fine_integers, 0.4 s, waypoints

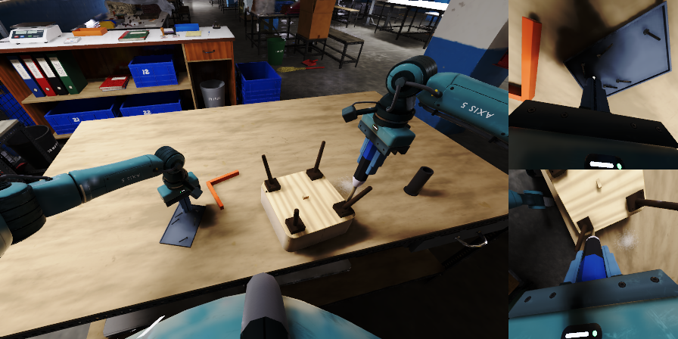R 508 -261 241, 0 0 -100, 98 18 0, 32. L 526 241 16, 0 0 -100, -68 74 0, 2. Base. Head 2 43. Camera 111 3 585, 73 3 -68, 4 -100 0
50813,-26058,24119,-20110,-24126,-79,3178,52603,24144,1565,11380,-29271,24,189,0,0,0,357,7519

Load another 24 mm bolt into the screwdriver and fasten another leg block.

50739,-25364,28589,-20151,-24050,-90,31,52343,23581,4684,11472,-29253,123,358,-10,23,-5,386,7517
